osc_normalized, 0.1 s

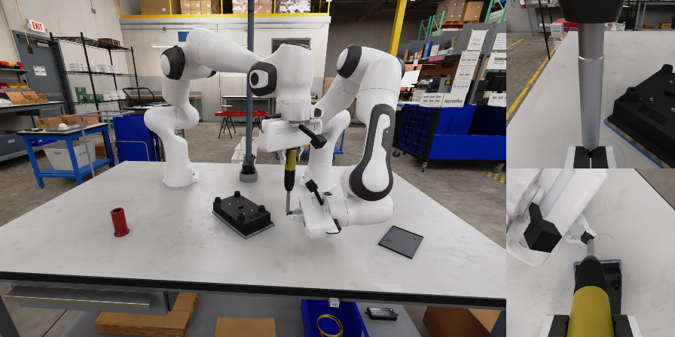R 546 160 294, 0 0 -100, 62 -79 0, 30. L 548 173 114, 0 -99 -13, -100 0 0, 1. Camera 1169 94 487, -94 -6 -34, -6 100 1

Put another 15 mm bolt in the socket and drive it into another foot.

[-0.002, -0.002, 0.000, 0.003, 0.001, -0.251, 0.98, 0.000, 0.000, 0.000, 0.000, 0.000, 0.000, 1.00]
